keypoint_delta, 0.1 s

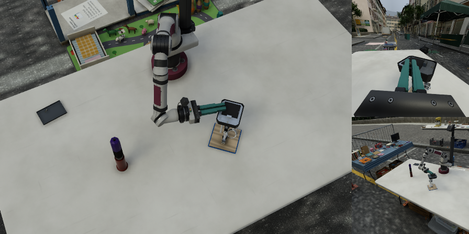R 170 1310 804, 98 3 21, 21 5 -98, 6. Camera 1519, -1 87 50, 100 1 0

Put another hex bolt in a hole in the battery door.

R500500500497499515503501485
